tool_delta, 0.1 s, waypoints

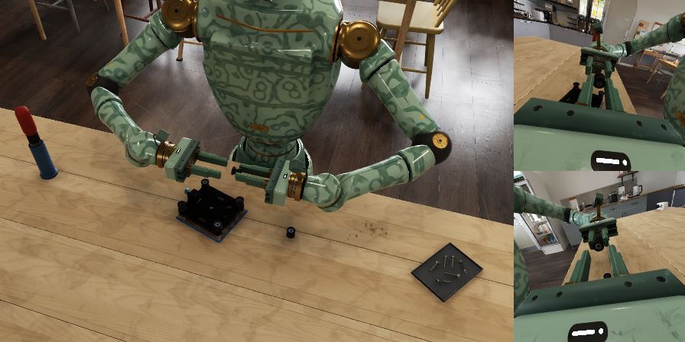R -79 767 777, 95 0 -30, -30 0 -95, 34. L -22 767 761, -95 0 30, 30 0 95, 21. Base. Camera 917, 1 71 71, 100 -2 0

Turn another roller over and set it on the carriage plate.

R500499504501500500497 L501500500500499500494 B500500500
